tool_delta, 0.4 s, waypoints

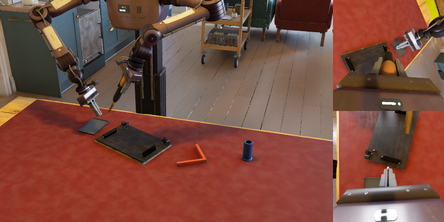R -336 890 1694, 47 87 -15, -33 1 -95, 2. L -202 712 1599, -48 87 15, -42 -37 83, 34. Base. Camera 1007, 0 46 89, 100 1 0

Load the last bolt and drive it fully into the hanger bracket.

R547544498501528497498 L500501499500500500466 B500500500
